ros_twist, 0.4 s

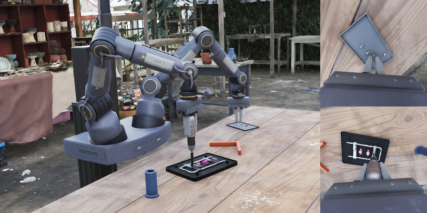R 468 -121 162, 1 0 -100, 0 -100 0, 35. L 338 558 29, 0 -1 -100, -89 -46 0, 9. Base. Camera 1277 -1398 583, -58 79 -21, 81 58 -6

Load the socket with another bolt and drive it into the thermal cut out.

right_twist: {linear: {x: 0.001, y: 0.000, z: 0.007}, angular: {x: -0.01, y: 0.00, z: 0.04}}
right_gripper: {position: 0.000}
left_twist: {linear: {x: 0.000, y: 0.000, z: -0.005}, angular: {x: 0.00, y: 0.00, z: -0.04}}
left_gripper: {position: 0.010}
cmd_vel: {linear: {x: 0.000, y: 0.000}, angular: {z: 0.000}}
